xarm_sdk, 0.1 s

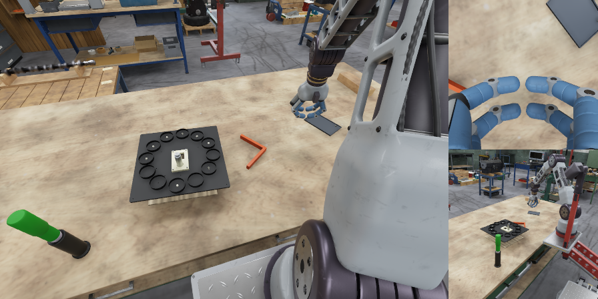R 775 -294 158, 9 -13 -99, -35 -93 9, 6, tips 19 -11 131, 18 11 131, -18 11 131, -18 -11 131. Base. Head -16 48. Camera 290 168 614, 64 -18 -74, -27 -96 0
arm.set_servo_cartesian([775.4, -293.8, 158.1, 174.6, -7.6, -20.1])
arm.set_gripper_position(37)
arm.move_thumb(18.9, -10.9, 130.9)
arm.move_index(18.4, 10.7, 130.8)
arm.move_middle(-18.4, 10.9, 130.6)
arm.move_ring(-18.4, -11.0, 130.6)
base.move(0.0, 0.0, 0.0)
head.move(-15.9, 48.0)

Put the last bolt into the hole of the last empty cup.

arm.set_servo_cartesian([787.0, -340.9, 155.2, 174.1, -8.2, -21.1])
arm.set_gripper_position(39)
arm.move_index(18.4, 10.9, 131.2)
arm.move_middle(-18.4, 10.8, 130.9)
arm.move_ring(-18.4, -11.0, 130.9)
